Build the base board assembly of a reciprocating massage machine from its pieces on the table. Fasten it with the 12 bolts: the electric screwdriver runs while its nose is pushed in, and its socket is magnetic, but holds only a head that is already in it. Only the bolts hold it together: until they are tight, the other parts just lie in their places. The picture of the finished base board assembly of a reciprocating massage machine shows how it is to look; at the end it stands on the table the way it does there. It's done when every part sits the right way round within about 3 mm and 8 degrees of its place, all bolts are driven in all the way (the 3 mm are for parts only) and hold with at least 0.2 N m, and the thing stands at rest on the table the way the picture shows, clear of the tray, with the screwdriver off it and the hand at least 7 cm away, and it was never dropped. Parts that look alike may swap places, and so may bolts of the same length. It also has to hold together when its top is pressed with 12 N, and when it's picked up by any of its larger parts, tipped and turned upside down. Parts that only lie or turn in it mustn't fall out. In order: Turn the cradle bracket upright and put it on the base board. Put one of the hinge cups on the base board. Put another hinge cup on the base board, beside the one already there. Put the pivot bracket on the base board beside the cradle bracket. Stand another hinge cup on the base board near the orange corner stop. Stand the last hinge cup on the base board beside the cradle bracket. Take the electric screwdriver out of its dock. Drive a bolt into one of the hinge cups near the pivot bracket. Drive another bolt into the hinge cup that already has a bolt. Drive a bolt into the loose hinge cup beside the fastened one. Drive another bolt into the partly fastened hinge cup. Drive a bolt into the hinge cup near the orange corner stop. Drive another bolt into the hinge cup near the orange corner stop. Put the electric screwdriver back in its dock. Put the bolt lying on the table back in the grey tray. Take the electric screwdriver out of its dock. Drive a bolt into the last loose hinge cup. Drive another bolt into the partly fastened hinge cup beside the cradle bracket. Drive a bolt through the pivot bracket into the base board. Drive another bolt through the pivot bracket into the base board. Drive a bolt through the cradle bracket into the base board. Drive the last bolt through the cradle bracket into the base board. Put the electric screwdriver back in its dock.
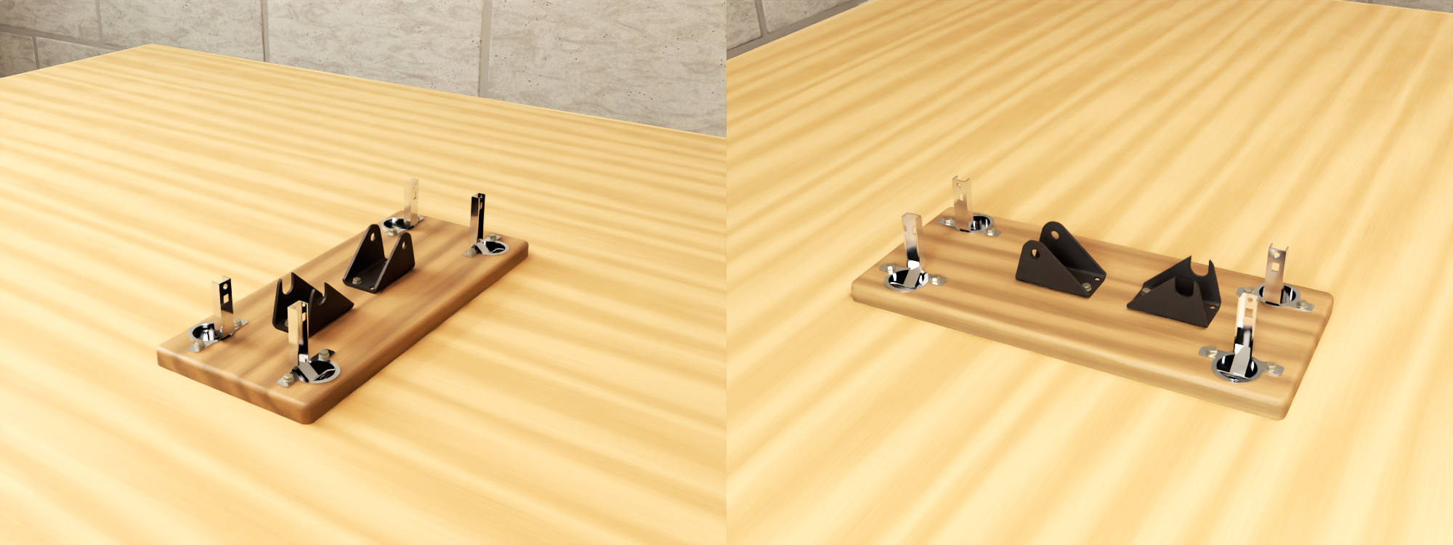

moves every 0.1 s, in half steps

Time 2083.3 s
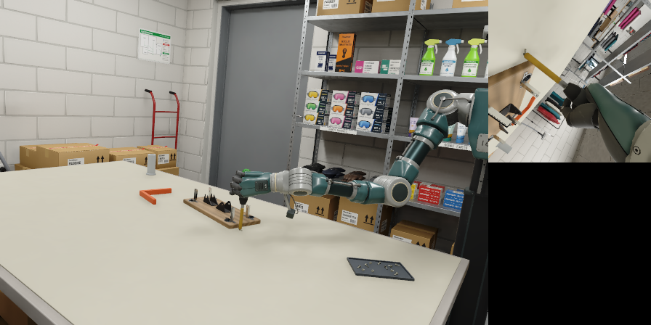C511 R498576543433508573428513432000t535564603i520538567m506536567r491533563l478531560e627569545

R521500478e508506503
R518500477
R519500479e505504507
R519500479
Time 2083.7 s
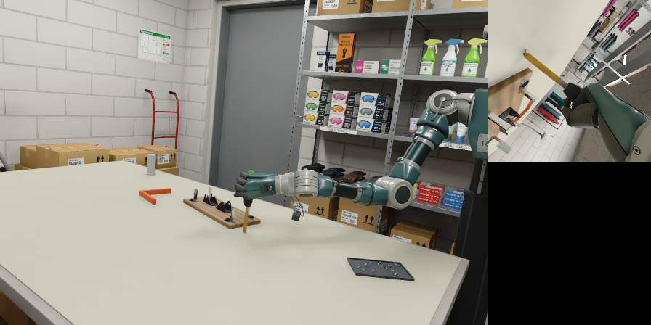C511 R502576539433508573428513432000t535564603i520538567m506536567r491533563l478531559e629571546

R519500479l501509488e503504507
R519498479
R516498482e502502506
R512498486
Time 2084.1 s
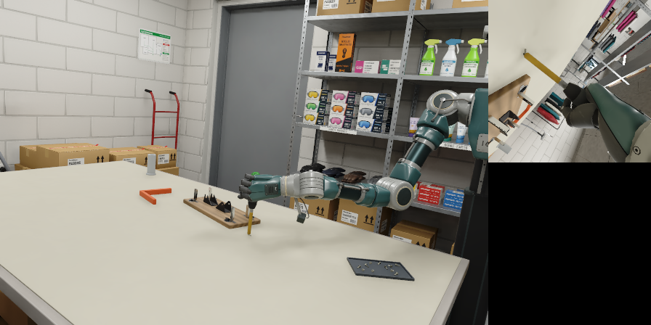C511 R505576534433509573428513432000t535564603i520538567m506536567r491533563l478532560e630572547

R508494492e494500511
R506490498
R503484501
R503478501498500501500
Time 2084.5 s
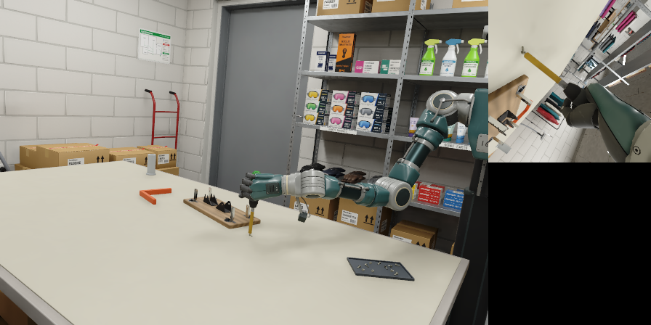C511 R505574534433509573428513432000t535564603i520538567m506536567r491533563l478532560e630572548

R503478501
R503484501
Rr499510490l500508488
hold
hold
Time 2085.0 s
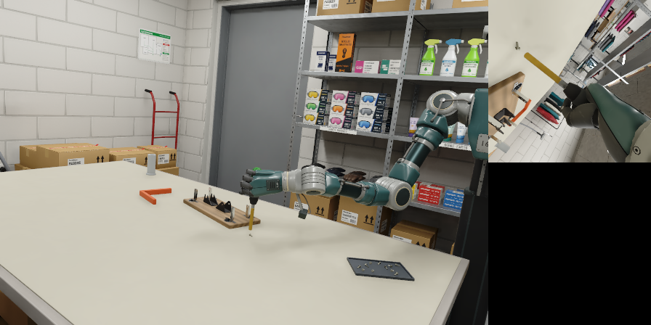C511 R505572534433509573428512432000t535564603i520538567m506536567r491533563l478531560e629572548

hold
hold
hold
Rr499511491
Rl500509489
hold
hold
hold
hold
hold
Rm499508492
hold
hold
hold
hold
hold
hold
Rr498511491
Rl500508488
Rm500508493
hold
hold
hold
hold
hold
hold
hold
hold
hold
Rr499511491
hold
hold
Rm500508492
hold
hold
hold
hold
hold
hold
hold
hold
hold
hold
hold
hold
hold
hold
hold
Rr499510490
hold
hold
hold
hold
hold
Rr499511491
hold
Rm500508493
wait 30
Rl501508488
hold
hold
hold
hold
hold
hold
hold
hold
hold
Rl500508488
hold
Rr498511491
hold
hold
hold
hold
hold
hold
hold
hold
Rr499511491
hold
hold
hold
hold
hold
hold
hold
Rm499507492
hold
hold
hold
hold
hold
hold
Rm500508493
hold
hold
hold
hold
hold
hold
hold
hold
hold
hold
hold
hold
hold
hold
hold
hold
Rm500508493
hold
Rr499511491
hold
hold
hold
hold
hold
hold
hold
hold
hold
hold
hold
hold
Rm500507492
hold
hold
hold
Rr499510490
hold
hold
Rm500508493
hold
hold
Rr499511491
hold
hold
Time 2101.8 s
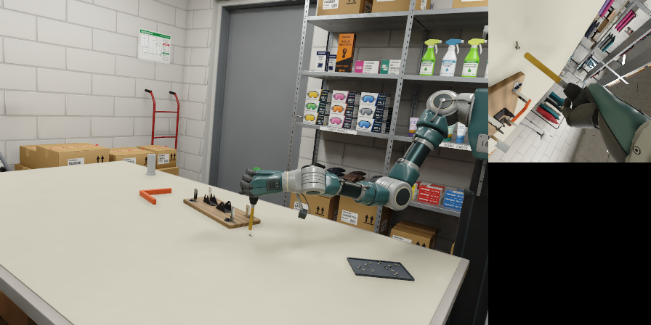C511 R505572534433509573428512432000t535564603i520538567m506536567r491533563l478532560e629572548

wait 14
Rr498511491
hold
R504492498
R504484498m499508493
R503478501500498500500
R503478501
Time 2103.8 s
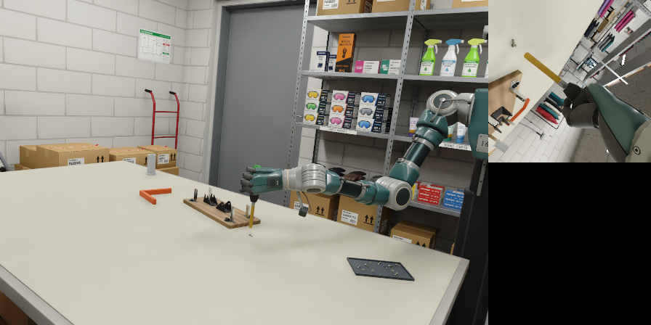C511 R505570534432508573428513432000t535564603i520538567m505536568r490533563l478532560e629572548

R503484501
hold
hold
hold
Rm500508493
Rr499511491
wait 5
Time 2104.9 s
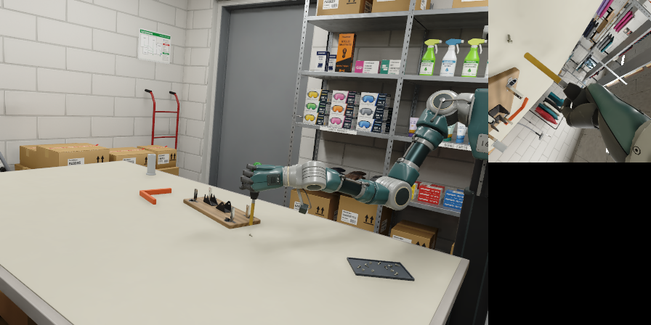C511 R505568534432508573428513432000t535564603i520538567m505537568r491533563l478532560e629572548

R503496501e486496523
Re474494550
Re465490561
Re462484559
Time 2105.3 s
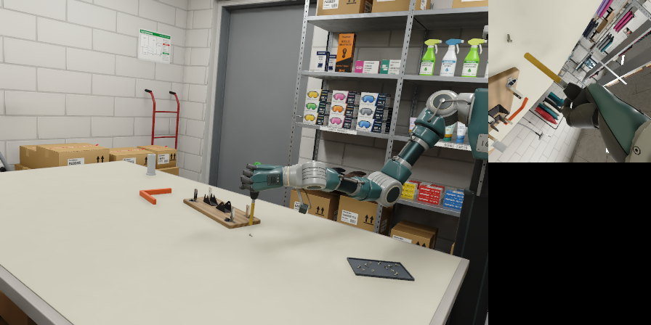C511 R505568534432508573428512432000t535564603i520538567m505537568r491533563l478532560e625571557

Re461478558
Re460474554
R502496499497500499500m500507492e458470550
Re459466548
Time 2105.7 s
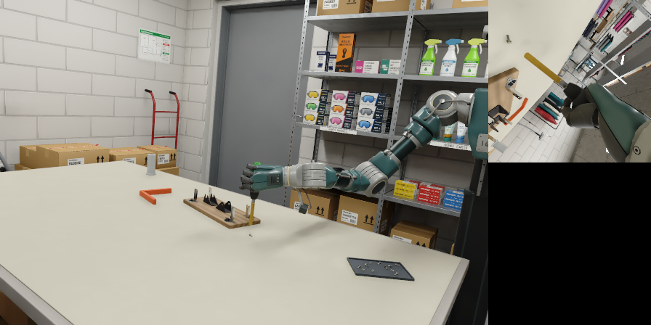C511 R505568534432508573428512431000t535564603i520538567m505536567r491533563l478532560e616566569

R503496501e469470535
hold
hold
hold
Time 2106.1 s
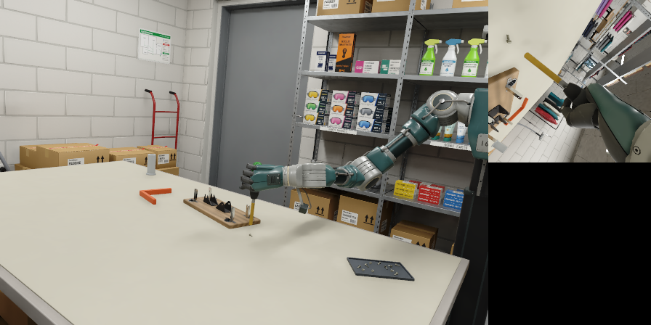C511 R505568534432509573428512431000t535564603i520538567m505536567r491533563l478532560e613562574

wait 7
Rm500508493
R504498500r499510490
R516498496
R529496492500498500500
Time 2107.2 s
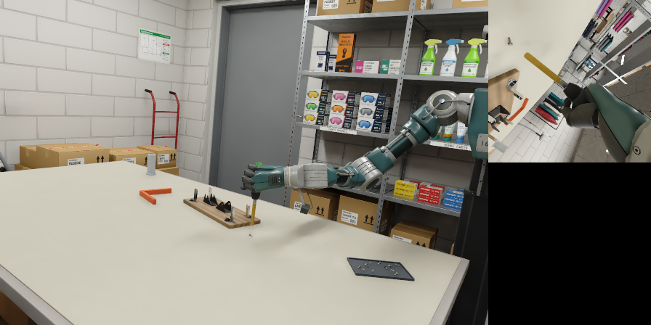C511 R507568533432509573428512431000t535564603i520538567m506537567r491533563l478532560e613563574

R551494483
R572494476500496500500
R583496471
R587496470499498498500
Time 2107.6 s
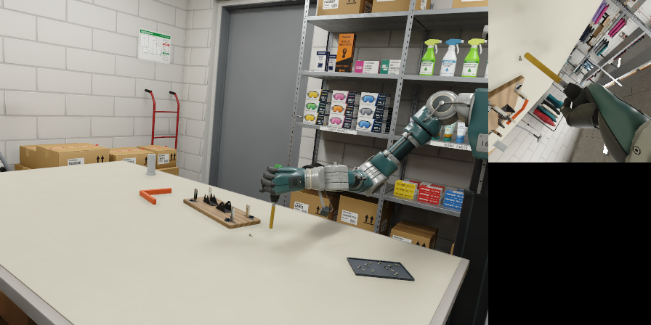C511 R522568528430509571430512429000t535564603i520538567m506537567r491533563l478532560e619567577

R589498469499498498500r499511491
R589498469500496500500e529520503
R589496469
R587496470500498500500
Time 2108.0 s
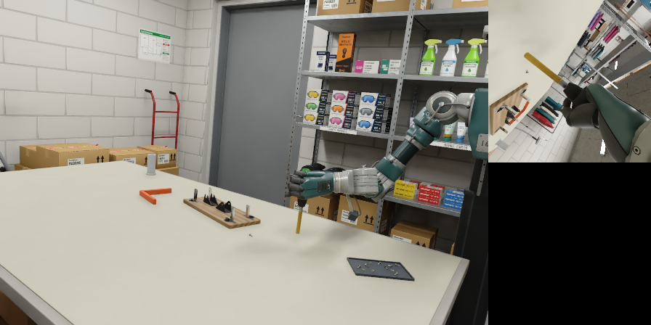C511 R541567521428509569433513427000t535564603i520538567m506537567r491533563l478532560e626572577

R587496470500498500500
R589496469500498500500
R588496467498498501500
R588496467498498501500
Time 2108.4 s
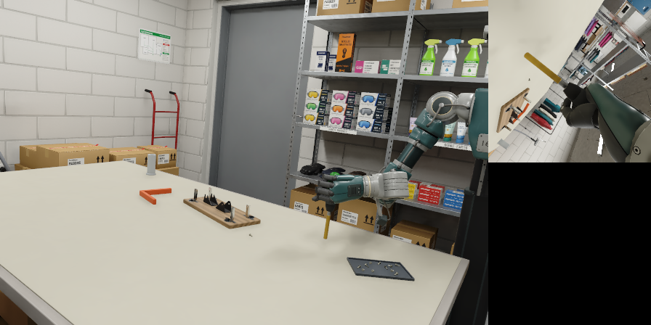C511 R559567514426509567434512425000t535564603i520538567m506537567r491533563l478531560e634577575

R588496467500498500500e530514483
R586496468500496500500
R585496470
R587496470499498498500
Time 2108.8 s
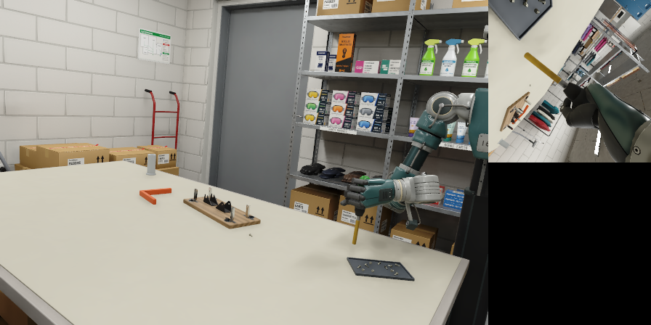C511 R578567507424509565436512424000t535564603i520538567m506537567r491533563l478531560e642580571

R587496470499498498500
R587496470500498500500
R583498471500496500500
R576502474
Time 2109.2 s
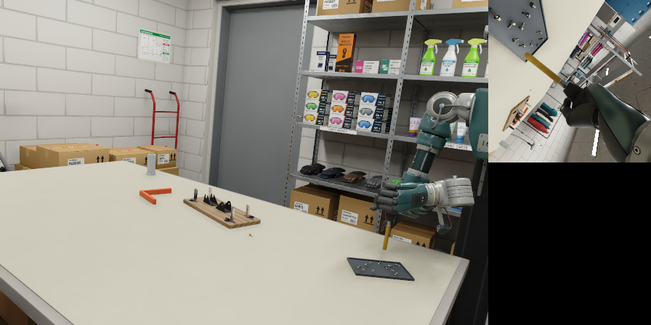C511 R596566500422509562439512422000t535564603i520538567m506537567r491533563l478531560e651582566

R557514480500498500500
R536526487l500509489e513502499
R517526495
R506520498
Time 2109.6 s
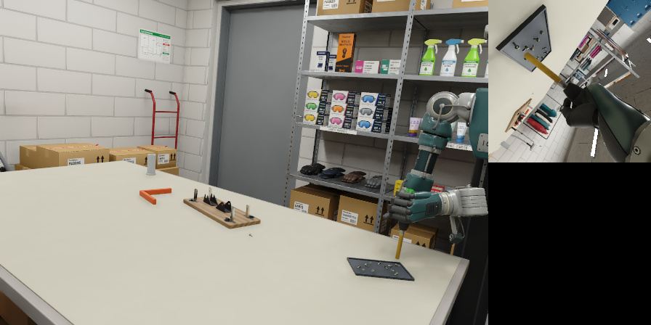C511 R602572498422508562439513422000t535564603i520538567m506537567r491533563l478532560e655583565

R502510499
hold
R503500501499498498500
hold
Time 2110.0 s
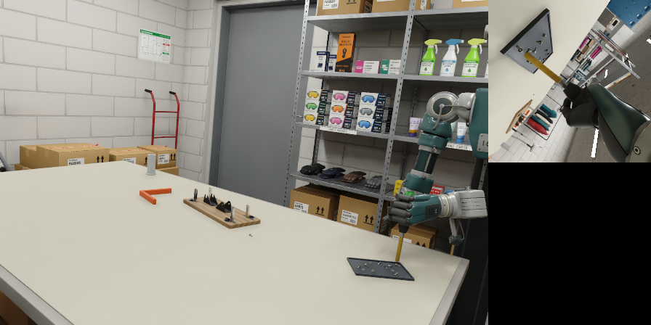C511 R602573498421509561440513421000t535564603i520538567m506537567r491533563l478532560e655583565

hold
hold
hold
hold
hold
hold
Rl500508488
hold
hold
hold
hold
Rr498511491
hold
hold
hold
hold
hold
hold
hold
hold
hold
hold
hold
hold
Rr499511492
hold
hold
hold
hold
hold
Rr499510491
Rl501509488
hold
hold
hold
hold
hold
Rl500508488
Rm499507492
hold
hold
Ri500509489
Rm500508493
hold
hold
hold
hold
hold
hold
hold
Ri501508489
hold
hold
hold
hold
hold
hold
hold
hold
Rm500508493
hold
hold
hold
hold
hold
hold
hold
Ri501509489
Rr498510491
hold
hold
hold
hold
hold
hold
hold
Rr499510491l500508489
hold
hold
hold
hold
hold
hold
hold
hold
hold
hold
hold
Rr499511491
Rl500508488
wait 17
Rl501509488
hold
hold
Ri501509490
hold
hold
hold
hold
hold
Rl500508488
hold
hold
hold
hold
hold
hold
hold
hold
hold
R504504500
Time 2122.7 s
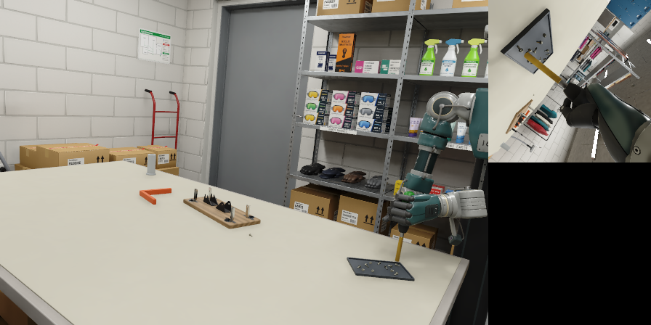C511 R602573498421509561440513421000t535564603i520538567m505537567r491533563l478532560e655583566

R504510500
R503510501
R503508501
R503506501
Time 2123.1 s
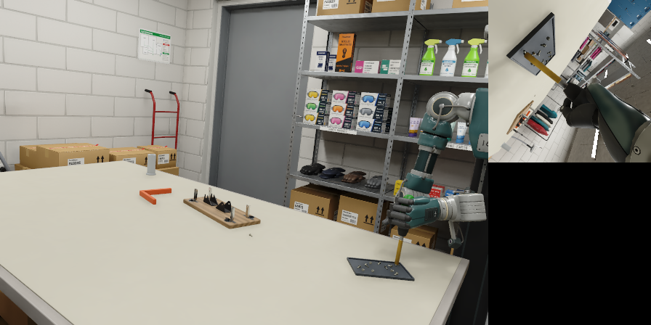C511 R602575498421509561440513421000t535564603i520538567m505537567r491533563l478532560e655583566

hold
Ri501509489
hold
hold
hold
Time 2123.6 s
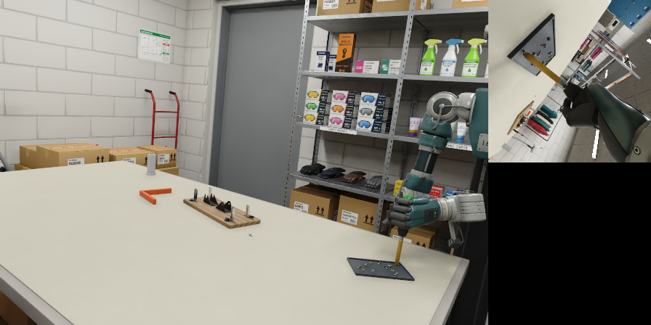C511 R602575498421509561440513421000t535564603i520538567m505537567r491533563l478532560e655583566

hold
hold
hold
Rl500508489
hold
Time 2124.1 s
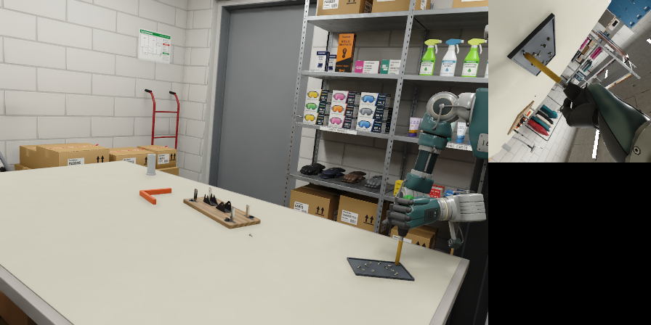C511 R602575498421509561440513421000t535564603i520538567m505537567r491533563l478532560e655583566

hold
hold
hold
hold
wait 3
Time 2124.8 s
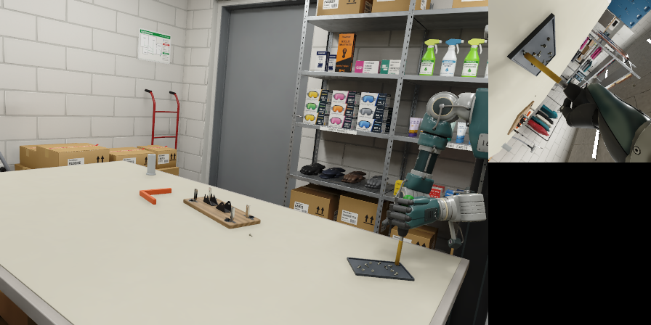C511 R602575498421509561440513421000t535564603i520538567m505537567r491533563l478532560e655583566

hold
hold
hold
hold
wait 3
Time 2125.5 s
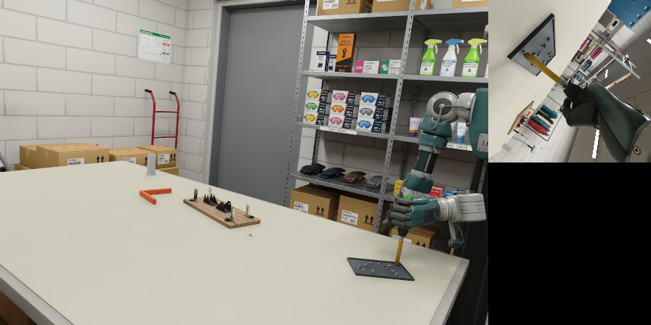C511 R602575498421509561440513421000t535564603i520538567m505537567r491533563l478532560e655583566

hold
hold
hold
hold
